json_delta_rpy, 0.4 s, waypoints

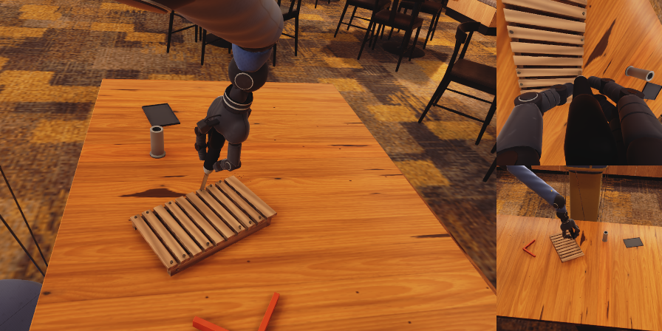R 704 -45 160, -17 26 -95, -45 84 31, 15, tips 0 -19 175, 15 23 178, -15 14 175. Base. Camera 592 -812 708, 20 79 -58, 98 -18 10

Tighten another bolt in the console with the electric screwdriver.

{"arm": {"position": {"x": -0.8, "y": 1.1, "z": -4.7}, "rotation": {"roll": -0.1, "pitch": -0.7, "yaw": 0.2}, "grip": 0.01, "thumb": {"thumb_x": 0.0, "thumb_y": 18.4, "thumb_z": -8.0}, "index": {"index_x": 0.0, "index_y": -19.0, "index_z": -6.8}, "middle": {"middle_x": 0.0, "middle_y": -8.2, "middle_z": -3.3}}}
